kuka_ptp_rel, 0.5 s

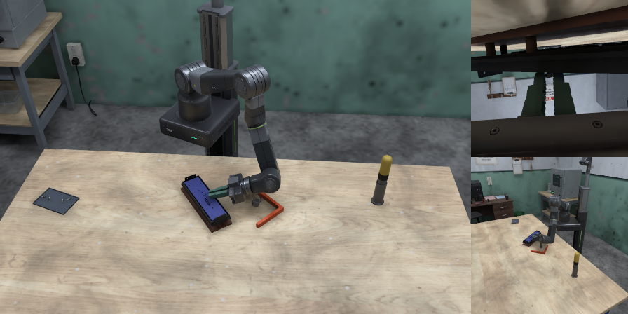R joints -64 74 78 -50 90 -22, 443 302 59, 43 -85 -29, 89 46 -1, 8. Torso joints 459. Base. Camera 1584 1017 1344, -68 -37 -64, -46 89 -2

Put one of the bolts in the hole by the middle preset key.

PTP_REL {A1 0.02, A2 0.11, A3 -0.10, A4 -0.01, A5 0.03, A6 -0.05}
GRIP(23.4)
